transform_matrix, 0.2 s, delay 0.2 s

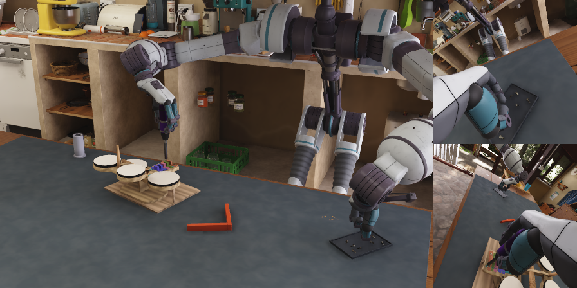R 616 -407 965, 0 4 -100, 36 93 4, 24, tips 22 36 153, 34 79 154, 9 81 154. L 731 305 789, -4 2 -100, 91 41 -3, 0, tips 24 -45 133, 27 -72 136, 9 -54 93. Base. Camera 2017 472 1547, -84 -41 -37, -44 90 0
right matrix: -0.934 0.358 0.003 0.616 0.358 0.933 0.038 -0.407 0.011 0.037 -0.999 0.965; gripper: 0.024; thumb: 0.022 0.036 0.153; index: 0.034 0.079 0.154; middle: 0.009 0.081 0.154
left matrix: -0.408 0.912 -0.040 0.731 0.912 0.409 0.022 0.305 0.036 -0.028 -0.999 0.789; gripper: 0.000; thumb: 0.024 -0.045 0.133; index: 0.027 -0.072 0.136; middle: 0.009 -0.054 0.093
base: 0.000 0.000 0.000

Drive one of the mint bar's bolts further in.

right matrix: -0.626 0.779 0.025 0.615 0.780 0.625 0.041 -0.407 0.017 0.046 -0.999 0.977; gripper: 0.010; thumb: 0.024 0.059 0.146; index: 0.032 0.071 0.152; middle: 0.009 0.068 0.149
left index: 0.027 -0.072 0.135; middle: 0.009 -0.055 0.092
